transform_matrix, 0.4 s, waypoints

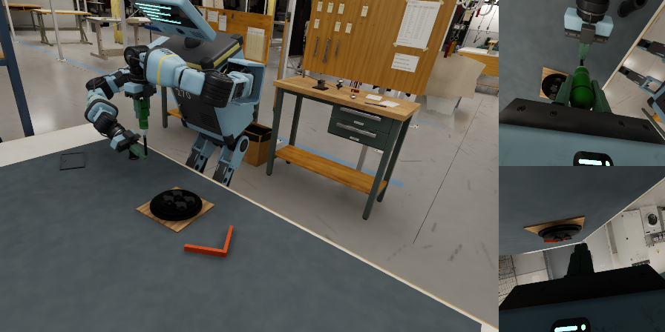R 441 73 873, -21 85 -48, -97 -24 1, 0. L 440 83 1054, -1 0 -100, -98 -17 1, 32. Base. Camera 1126 1044 1466, -74 -49 -47, -59 80 10
right matrix: 0.109 -0.971 -0.211 0.441 -0.469 -0.237 0.851 0.073 -0.877 0.006 -0.481 0.873; gripper: 0.000
left matrix: 0.175 -0.985 -0.009 0.440 -0.985 -0.175 -0.002 0.083 0.000 0.009 -1.000 1.054; gripper: 0.032
base: 0.000 0.000 0.000

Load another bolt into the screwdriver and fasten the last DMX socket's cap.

right matrix: 0.108 -0.971 -0.211 0.441 -0.466 -0.237 0.852 0.074 -0.878 0.006 -0.479 0.875
left matrix: 0.615 -0.789 -0.009 0.442 -0.789 -0.615 0.010 0.084 -0.013 0.002 -1.000 1.055; gripper: 0.000
